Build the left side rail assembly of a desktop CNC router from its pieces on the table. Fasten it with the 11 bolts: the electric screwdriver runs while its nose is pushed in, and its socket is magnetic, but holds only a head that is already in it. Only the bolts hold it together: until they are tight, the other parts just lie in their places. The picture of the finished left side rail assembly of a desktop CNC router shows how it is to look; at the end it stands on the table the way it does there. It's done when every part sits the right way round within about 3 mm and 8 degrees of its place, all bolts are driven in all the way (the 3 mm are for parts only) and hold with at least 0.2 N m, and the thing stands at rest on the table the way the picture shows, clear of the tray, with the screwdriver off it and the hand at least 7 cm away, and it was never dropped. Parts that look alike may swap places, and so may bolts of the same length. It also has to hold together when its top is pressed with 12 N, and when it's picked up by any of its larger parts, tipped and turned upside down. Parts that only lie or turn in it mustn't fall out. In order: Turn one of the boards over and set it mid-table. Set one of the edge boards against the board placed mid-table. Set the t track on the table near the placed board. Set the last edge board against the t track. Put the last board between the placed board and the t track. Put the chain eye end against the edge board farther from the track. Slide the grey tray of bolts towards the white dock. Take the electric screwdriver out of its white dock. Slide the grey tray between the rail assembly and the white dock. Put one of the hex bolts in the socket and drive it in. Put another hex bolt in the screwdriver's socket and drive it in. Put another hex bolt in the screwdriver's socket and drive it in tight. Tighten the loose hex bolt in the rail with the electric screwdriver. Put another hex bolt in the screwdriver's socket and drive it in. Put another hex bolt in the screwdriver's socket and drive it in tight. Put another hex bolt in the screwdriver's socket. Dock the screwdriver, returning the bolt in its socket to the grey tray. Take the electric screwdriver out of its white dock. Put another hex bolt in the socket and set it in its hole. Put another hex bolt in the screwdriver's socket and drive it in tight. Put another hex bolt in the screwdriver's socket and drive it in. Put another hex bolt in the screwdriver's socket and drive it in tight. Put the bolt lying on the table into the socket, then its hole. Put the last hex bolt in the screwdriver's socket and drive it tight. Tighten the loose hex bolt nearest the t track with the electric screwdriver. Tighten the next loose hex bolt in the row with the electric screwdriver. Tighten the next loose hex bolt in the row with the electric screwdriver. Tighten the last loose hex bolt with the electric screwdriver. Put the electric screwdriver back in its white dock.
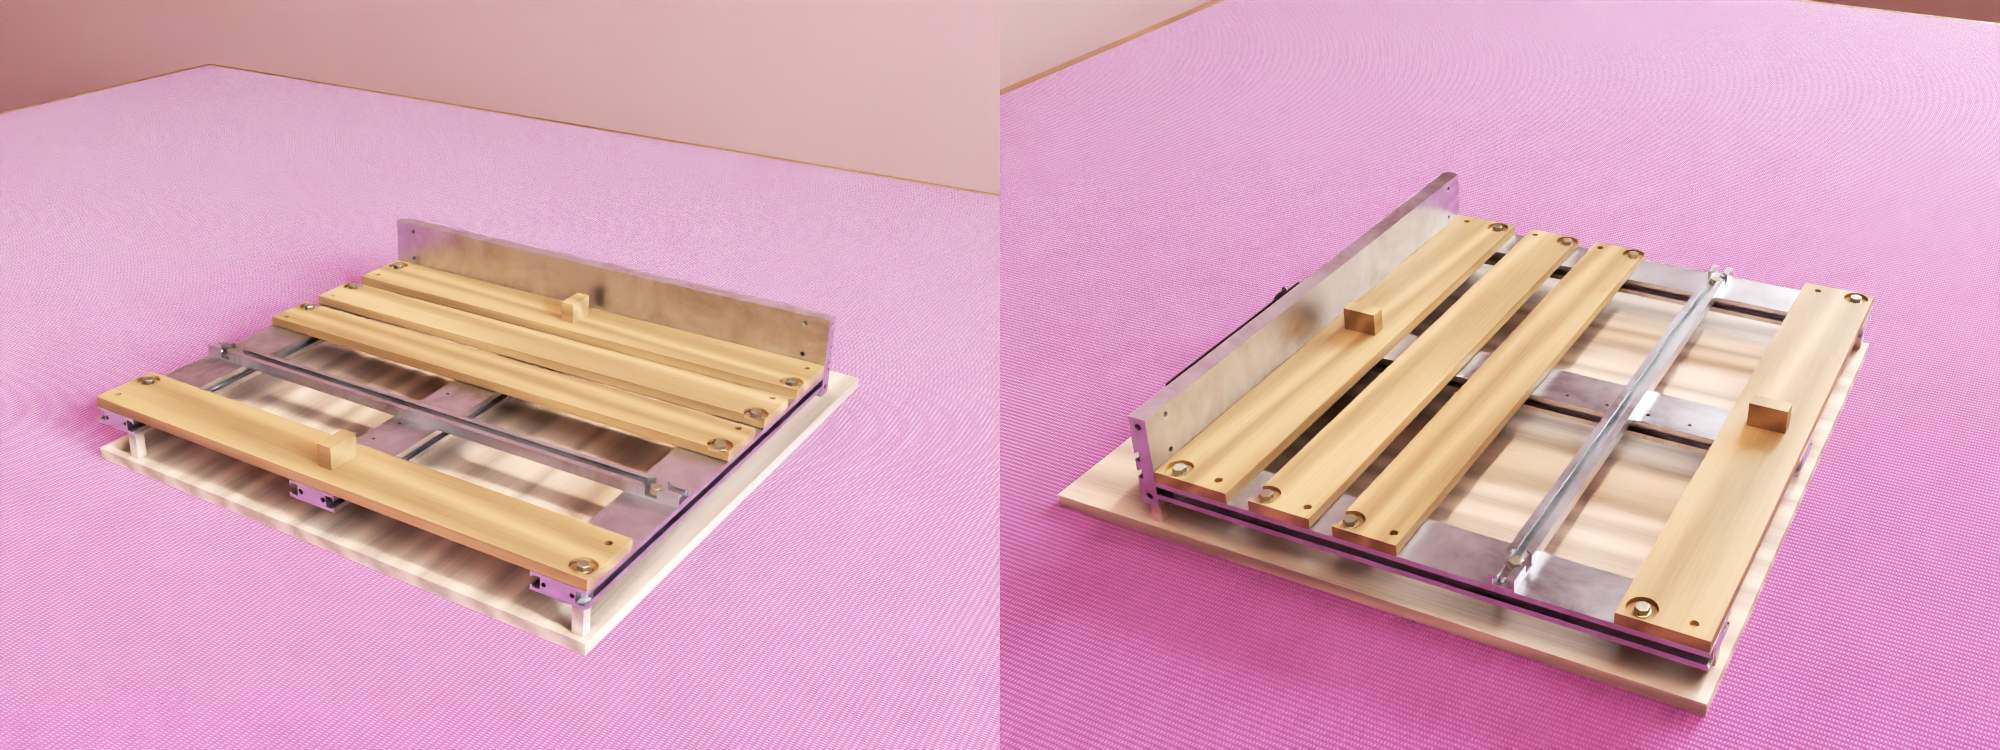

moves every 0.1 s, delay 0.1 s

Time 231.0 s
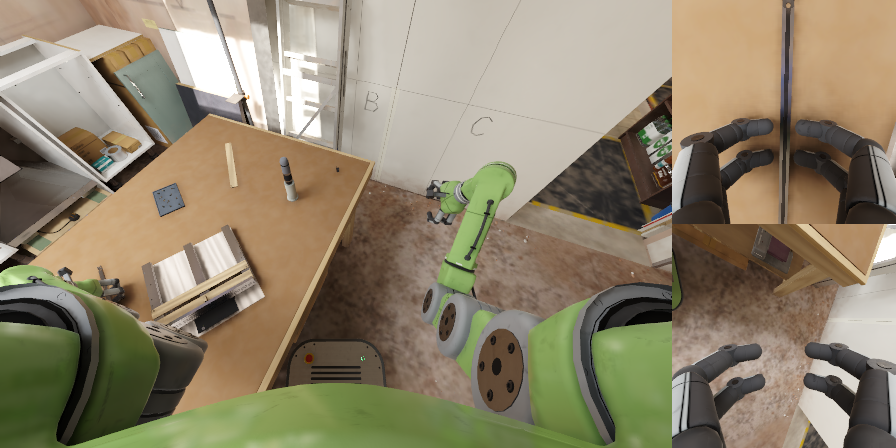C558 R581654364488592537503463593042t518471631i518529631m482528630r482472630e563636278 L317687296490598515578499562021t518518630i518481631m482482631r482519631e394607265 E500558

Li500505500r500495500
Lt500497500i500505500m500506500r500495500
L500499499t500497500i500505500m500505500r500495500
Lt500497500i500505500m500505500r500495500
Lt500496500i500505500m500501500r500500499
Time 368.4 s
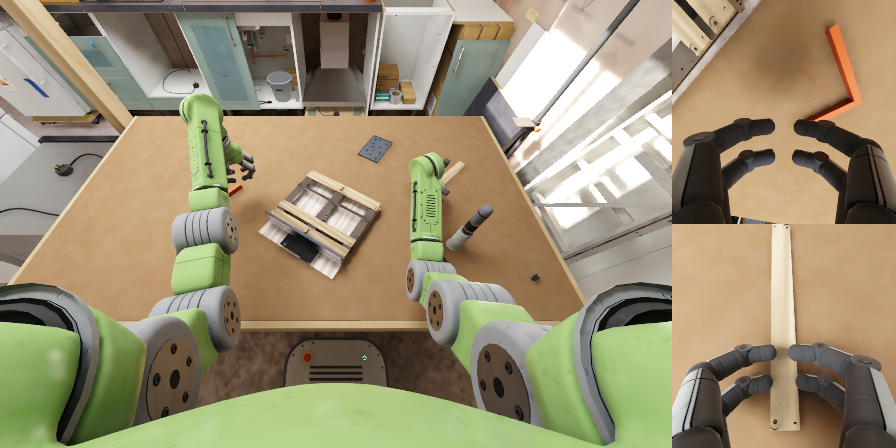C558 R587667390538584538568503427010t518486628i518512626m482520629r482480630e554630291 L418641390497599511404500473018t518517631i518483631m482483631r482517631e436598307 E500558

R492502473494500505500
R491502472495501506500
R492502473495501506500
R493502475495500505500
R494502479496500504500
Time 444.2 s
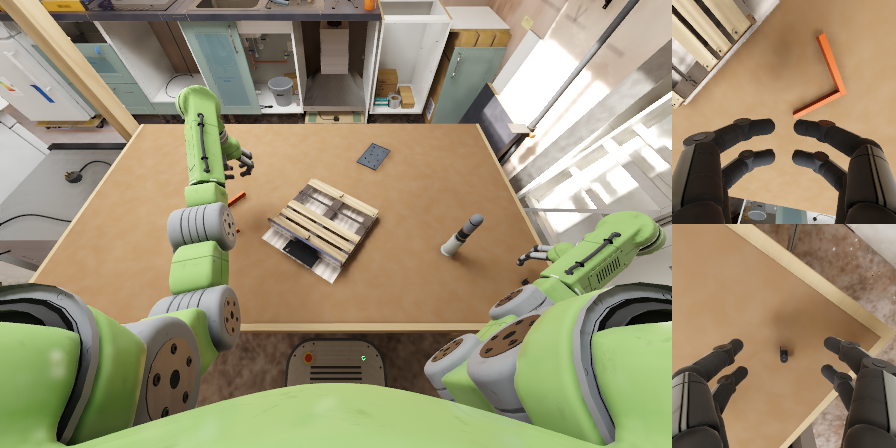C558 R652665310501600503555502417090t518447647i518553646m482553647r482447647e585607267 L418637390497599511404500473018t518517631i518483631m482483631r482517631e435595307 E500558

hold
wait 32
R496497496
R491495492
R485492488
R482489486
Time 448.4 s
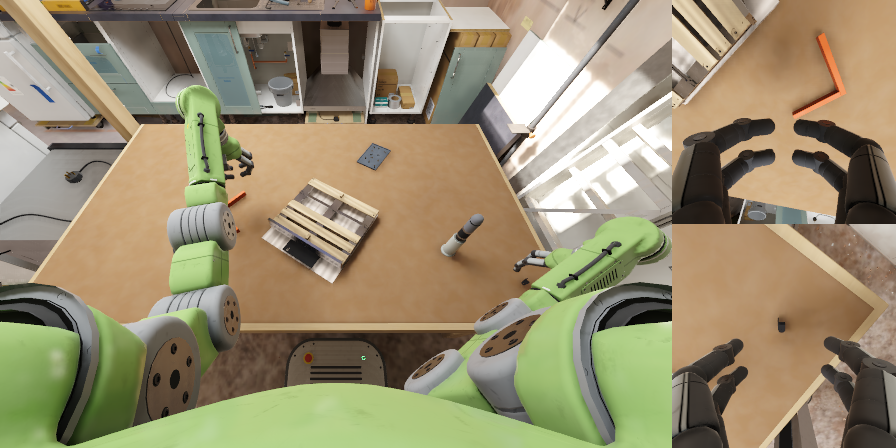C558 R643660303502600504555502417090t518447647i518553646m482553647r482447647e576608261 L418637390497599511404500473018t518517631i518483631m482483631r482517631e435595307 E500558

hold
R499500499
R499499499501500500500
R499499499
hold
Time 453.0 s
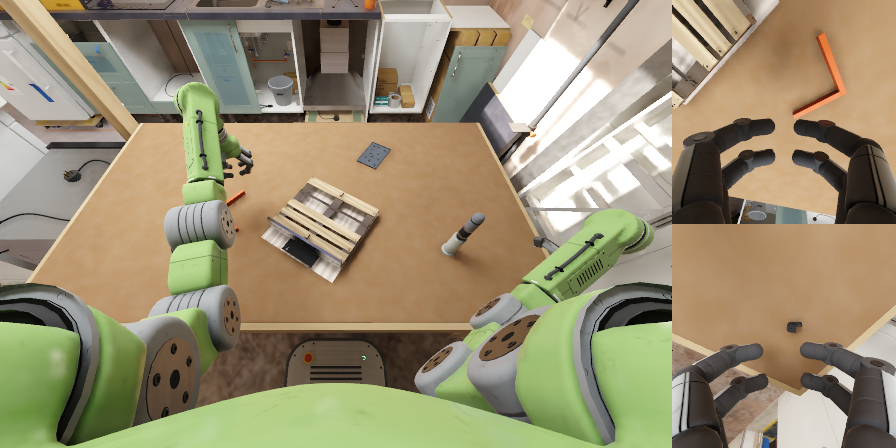C558 R648662301511598486576501566035t518473631i518524631m482525631r482475631e578614265 L418635390497599511404500473018t518517631i518483631m482483631r482517631e435593307 E500558

R503501498490453504500t500501499i500494498m500494498r500506498
R504501498490453504500t500504497i500491496m500491496r500509496
R504501498490453505500t500508496i500490496m500490496r500510496e503509505
R504500498489454506500t500503500i500505501m500504501r500496501
R504500498488454506500i500508503
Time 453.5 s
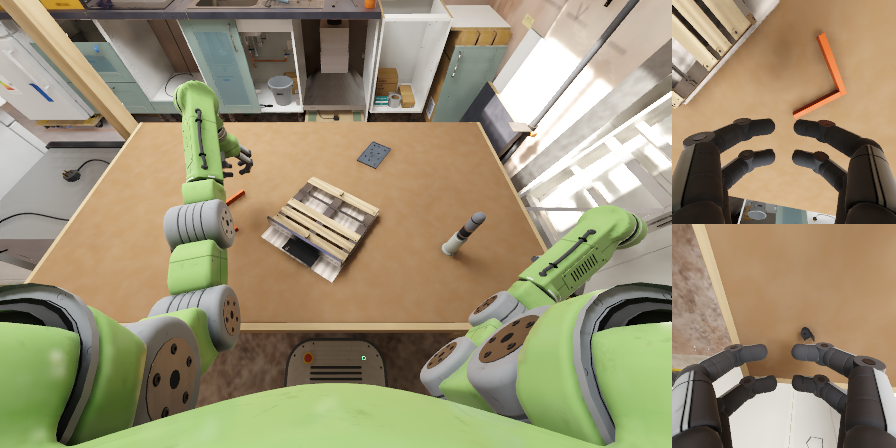C558 R652662300518596480497521598020t518478629i518514627m482514627r482486627e580616267 L418634390497599511404500473018t518517631i518483631m482483631r482517631e435591307 E500558

R504499499489454507500m500508503r500492503
R503501498488454508500
R503500499487454508500
R502500499487454508500
R502499500487455509500
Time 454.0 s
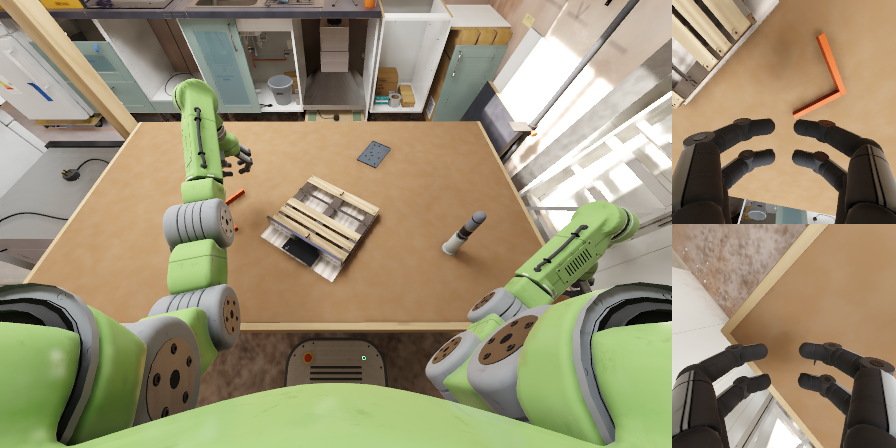C558 R654662301523594476422533553030t518477630i518523630m482522630r482478630e581619269 L418633390497599511404500473018t518517631i518483631m482483631r482517631e435592307 E500558

R502500499486455510500
R503499498486455511500
R503499497486456511500
R503499498486459510500
R503498498487463509500
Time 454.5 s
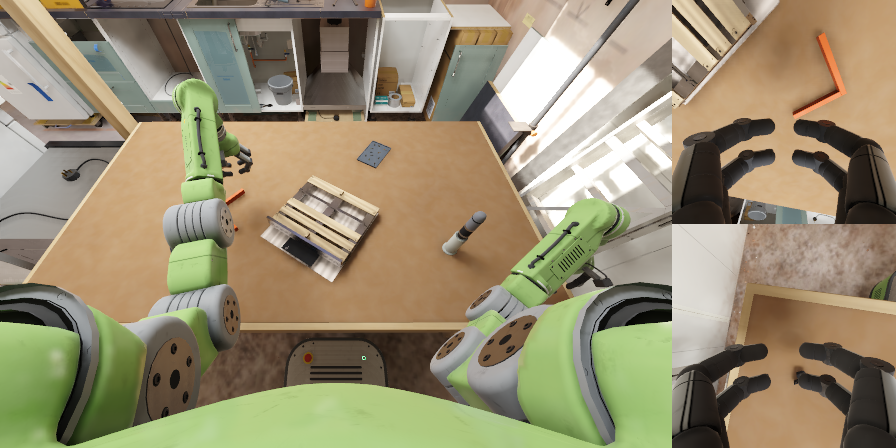C558 R655662300526592472406518470030t518477630i518523630m482523630r482477630e581621271 L418633390497599511404500473018t518517631i518483631m482483631r482517631e435592307 E500558

R502498499490473507500
R500498500494483505500
R500499499497492503500
hold
hold
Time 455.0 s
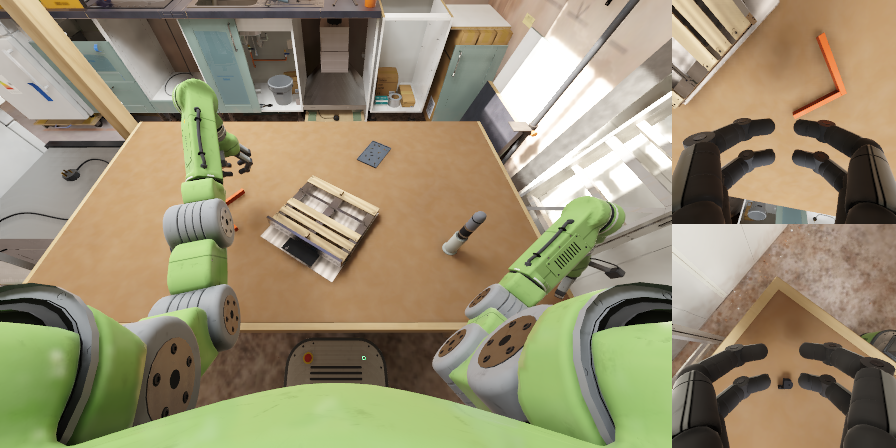C558 R656662300527591470423502437030t518477630i518523630m482523630r482477630e582622272 L418633390497599511404500473018t518517631i518483631m482483631r482517631e435592307 E500558

R499499499
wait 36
R499501499t500507500i500495500m500495500r500505500
R499505499
R499510499i500495500r500505500
R500513499i500495500m500495500r500505500
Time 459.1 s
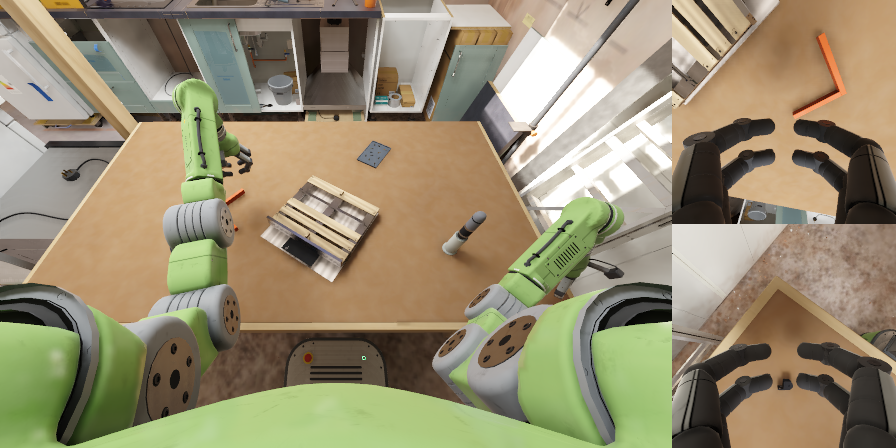C558 R656663300527591470422502437022t518482631i518520630m482519630r482481630e581622272 L418633390497599511404500473018t518517631i518483631m482483631r482517631e435592307 E500558

R500515499t500501500i500495500m500495500r500505500
R499516499t500502500i500495500m500495500r500505500
R499514500t500503500i500495500m500495500r500505500
R499511500t500504500i500495500m500495500r500505500
R498506500t500504500i500495500m500495500r500505500
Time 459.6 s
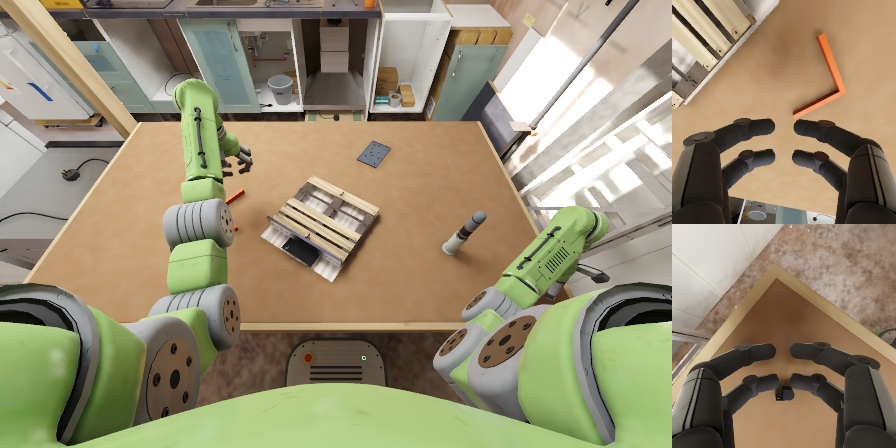C558 R656671300527591470422502437012t518485631i518513631m482513630r482487630e581625271 L418633390497599511404500473018t518517631i518483631m482483631r482517631e435592307 E500558

R497502501t500504500i500495500m500495500r500505500
R497500503t500504500i500495500m500495500r500505500
R496499504t500504500i500495500m500496500r500504500
R496499504t500504500m500497500
R496499503t500502500i500499500m500499500r500501500
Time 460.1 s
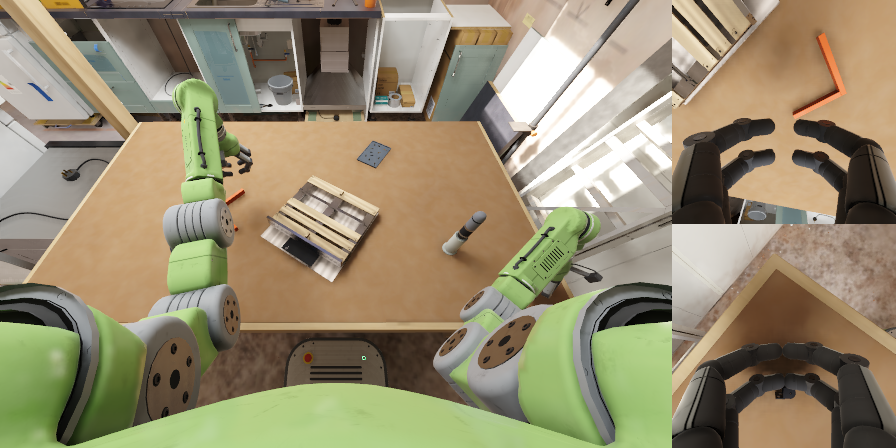C558 R655673302527591470422502437000t518492631i518506631m482507631r482493631e580625272 L418633390497599511404500473018t518517631i518483631m482483631r482517631e435592307 E500558

R496498503t500499500i500503500m500502500r500498500
R497496502t500488503i500514504m500513504r500487504
R498491500t500477507i500526507m500526507r500474507
R498485498t500473506i500529506m500528506r500472506
R499480497
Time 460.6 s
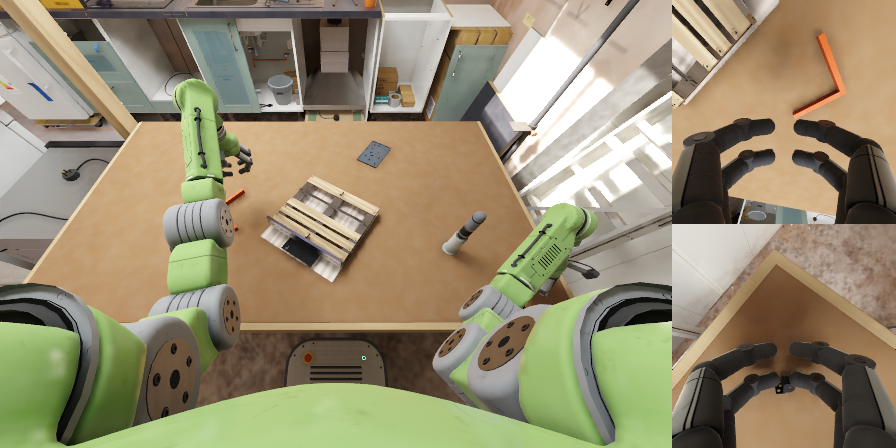C558 R653671303527591470422503437020t518481635i518518635m482518635r482482635e580625272 L418633390497599511404500473018t518517631i518483631m482483631r482517631e435592307 E500558

R499475498t500490501i500510501r500490501
R499474500
R499478501
R499486500500500500500
R499493499
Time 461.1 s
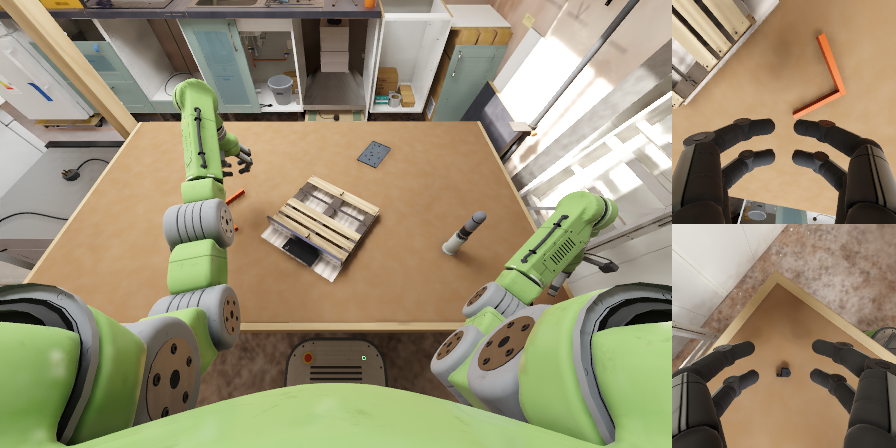C558 R653660303527591470423503437060t518462639i518538639m482537638r482463639e580621273 L418633390497599511404500473018t518517631i518483631m482483631r482517631e435592307 E500558

hold
hold
hold
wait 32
R501502498500501500500t500505496i500495493m500495493r500505493
R503505495500503500500t500512492i500489492m500489492r500510492
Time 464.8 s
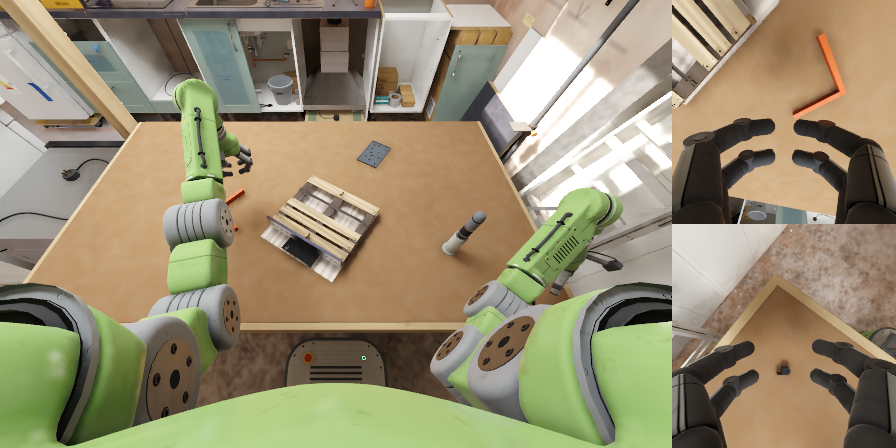C558 R653658303527591470422503437059t518462638i518537638m482537638r482463639e580620273 L418633390497599511404500473018t518517631i518483631m482483631r482517631e435592307 E500558

R504508492500505500500t500512493i500489493m500489494r500511493
R505508491500505500500t500507496i500491497m500491498r500509497
R504506493500504499500
R501502496t500501500
Rt500502500
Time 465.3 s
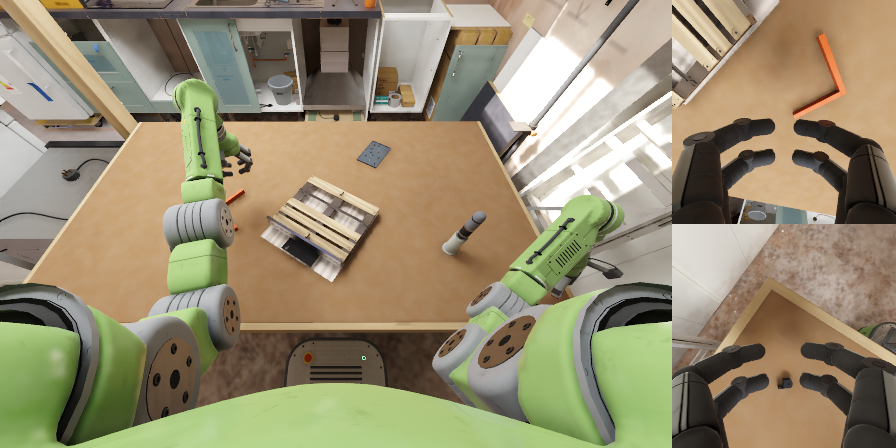C558 R655662300525591468418503443034t518474631i518524631m482524631r482476631e582621272 L418633390497599511404500473018t518517631i518483631m482483631r482517631e435592307 E500558

Rt500503500
hold
Rt500501500
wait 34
Rt500501500i500499500m500499500r500501500
R500502499t500504500i500495500m500495500r500505500
R500506500
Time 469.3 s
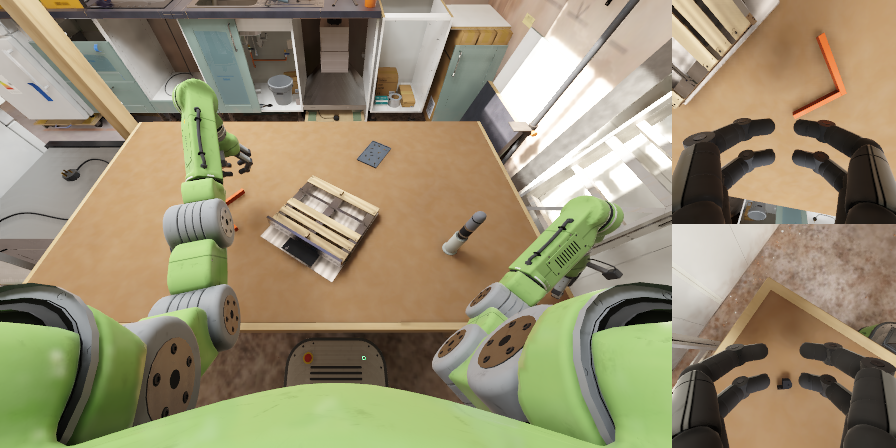C558 R655662300526591468418503443030t518477631i518523630m482523631r482477631e582621272 L418633390497599511404500473018t518517631i518483631m482483631r482517631e435592307 E500558

R500510500t500504500i500495500m500495500r500505500
R500514499t500503500i500495500m500495500r500505500
R500516499i500495500m500495500r500505500
R500516499t500503500i500495500m500495500r500505500
R500513499t500503500i500495500m500495500r500505500
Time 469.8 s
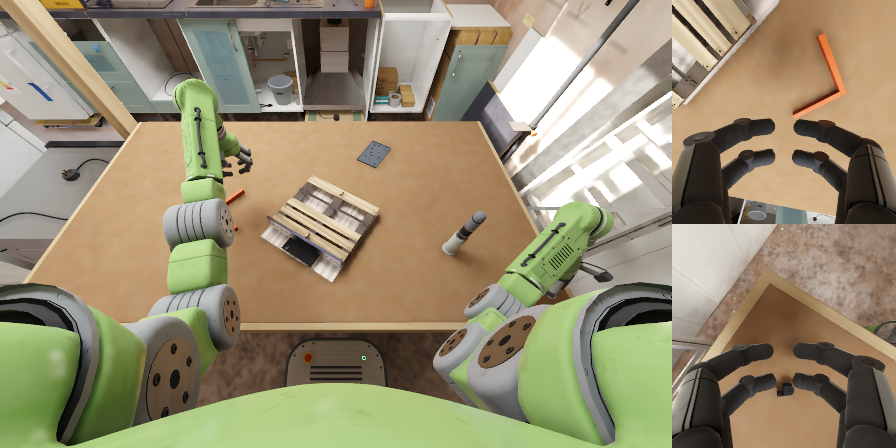C558 R655668300525591468418503443017t518483631i518516630m482516631r482484631e581623272 L418633390497599511404500473018t518517631i518483631m482483631r482517631e435592307 E500558

R500510500t500504500i500495500m500495500r500505500
R498505501t500504500i500495500m500495500r500505500
R497501502t500504500i500495500m500495500r500505500
R497499503t500504500i500495500m500495500r500505500
R497499503t500504500i500495500m500495500r500505500
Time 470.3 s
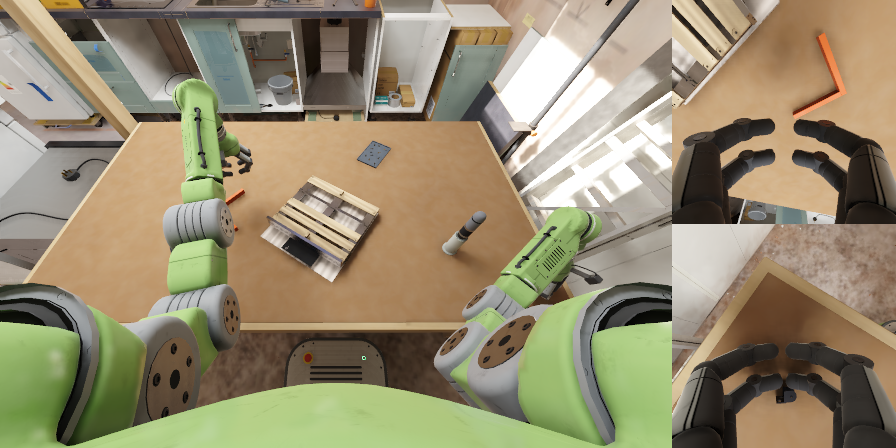C558 R655673301525591468418503443005t518488631i518509631m482509631r482491631e581624272 L418633390497599511404500473018t518517631i518483631m482483631r482517631e435592307 E500558

R496499503t500505500
R496499503t500501499i500503500m500502499r500498499
R497497503t500494500i500509500m500508499r500492499
R498494503t500488501i500514500m500513499r500487499
R499489502t500484500i500517500m500517500r500483500
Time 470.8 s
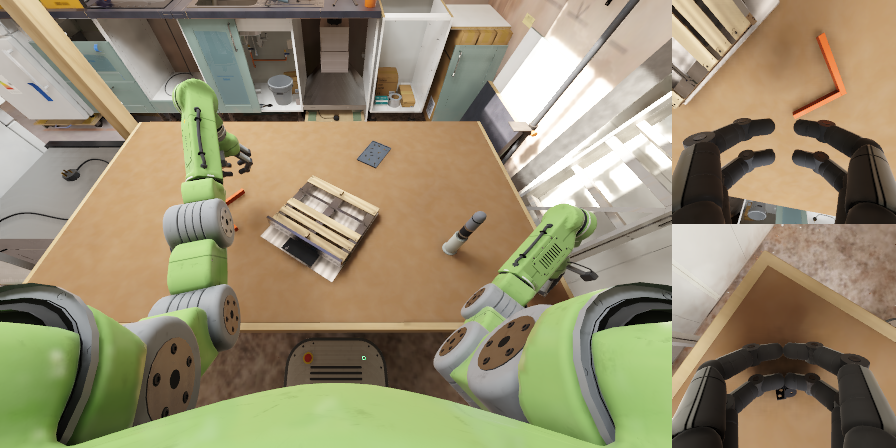C558 R653673303526591468418503443002t518491631i518508631m482509631r482491631e580624273 L418633390497599511404500473018t518517631i518483631m482483631r482517631e435592307 E500558

R500484500t500483499i500518500m500519500r500482500
R500478499t500483504i500519506m500519506r500481506
R500474500t500487508i500515508m500515508r500485508
R500475501
R499480500t500497503
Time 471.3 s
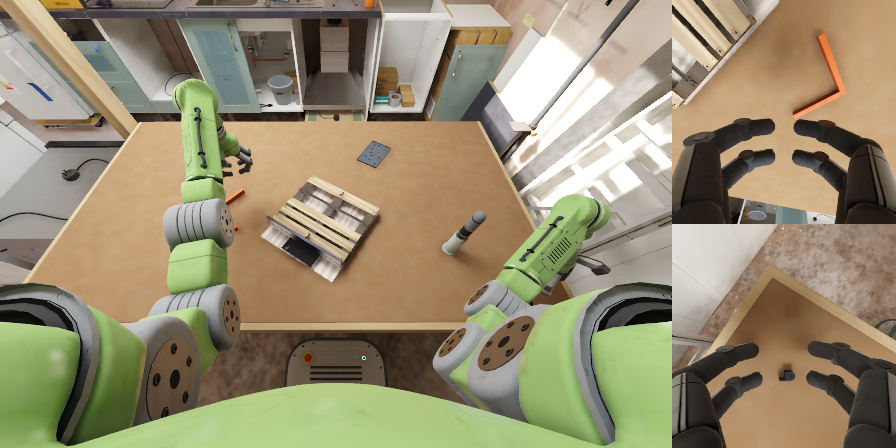C558 R653664304526591468418503443054t518465636i518535636m482535636r482465636e581621274 L418633390497599511404500473018t518517631i518483631m482483631r482517631e435592307 E500558

R498487500
hold
hold
hold
hold
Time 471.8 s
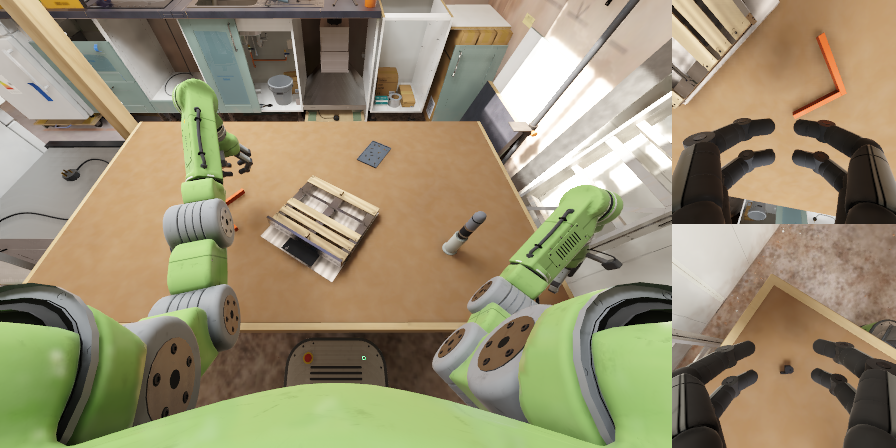C558 R653658304526591468418503443060t518462639i518538639m482539639r482461639e582618275 L418633390497599511404500473018t518517631i518483631m482483631r482517631e435592307 E500558

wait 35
R500501496t500504495i500494492m500494492r500506492
R502504492500501500500t500511492i500489492m500489492r500512492
R503507490t500511493i500488493m500488493r500512493
R504509490500501500500i500491497m500491497r500509497
R503507492i500494499m500494499r500506499
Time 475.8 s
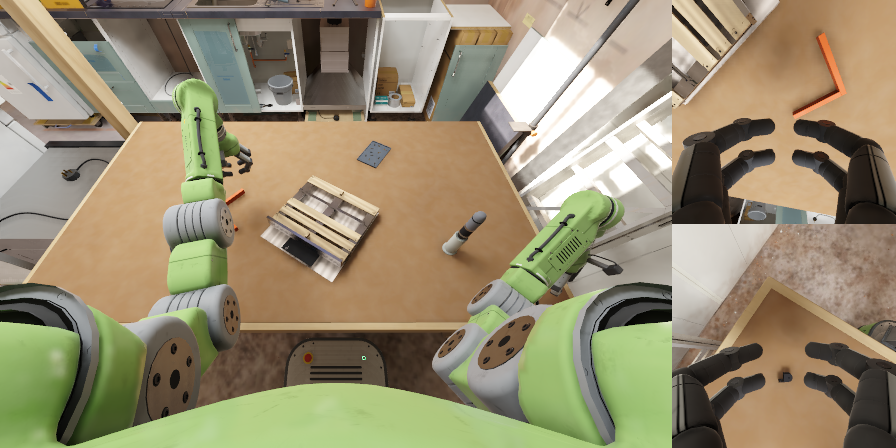C558 R654661301525591468417503444039t518473631i518527631m482527631r482473631e582619273 L418633390497599511404500473018t518517631i518483631m482483631r482517631e435592307 E500558

Rt500502500r500503500
Rt500503500
R499499499t500496502i500497500m500497500r500502500
Rt500502500i500500501m500499500r500501500
Ri500501500
Ri500501500m500501500r500499500
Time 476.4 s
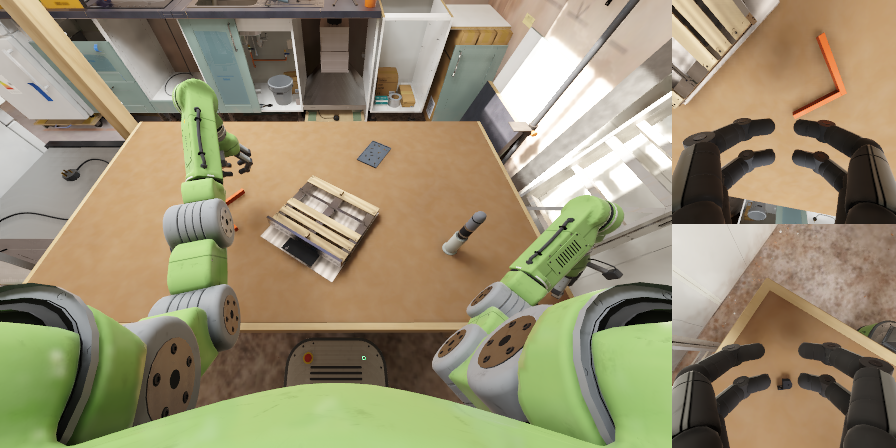C558 R655662300525591467417503444033t518473632i518522631m482522630r482478630e582621272 L418633390497599511404500473018t518517631i518483631m482483631r482517631e435592307 E500558

hold
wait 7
Rt500501500i500498500m500498500r500502500
R500502499t500505500i500495500m500495500r500505500
R500506499
R499510499t500504500i500495500m500495500r500505500
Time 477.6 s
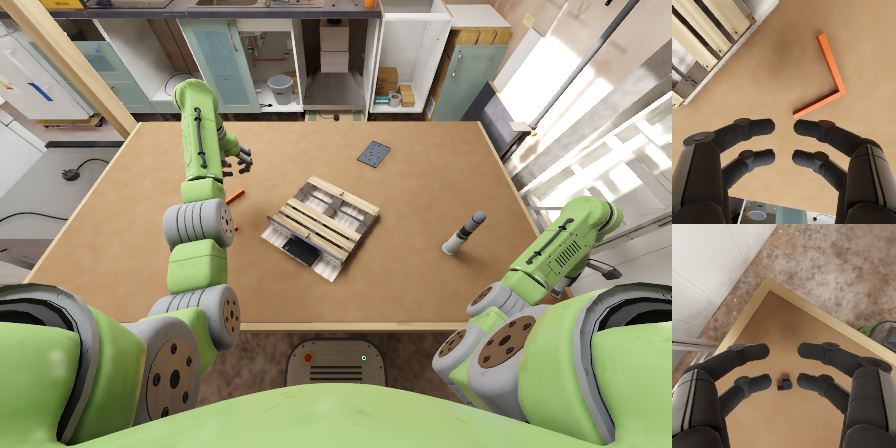C558 R655663300525591467417503444024t518480631i518520631m482520631r482480630e582621272 L418633390497599511404500473018t518517631i518483631m482483631r482517631e435592307 E500558

R499513499t500503500i500495500m500495500r500505500
R499515498i500495500m500495500r500505500
R499515498t500503500i500495500m500495500r500505500
R499514499t500503500i500495500m500495500r500505500
R499510500t500504500i500495500m500495500r500505500
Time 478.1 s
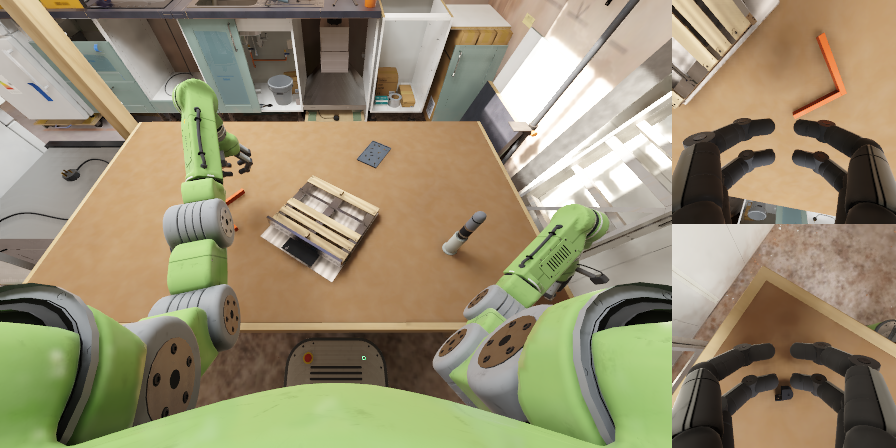C558 R655671299525591467417503444013t518485631i518513631m482513631r482487630e581623272 L418633390497599511404500473018t518517631i518483631m482483631r482517631e435592307 E500558

R498506501t500504500i500495500m500495500r500505500
R497501503t500504500i500495500m500495500r500505500
R497499504t500504500i500495500m500495500r500505500
R496498504t500505500i500496500m500496500r500504500
R496499504t500505500
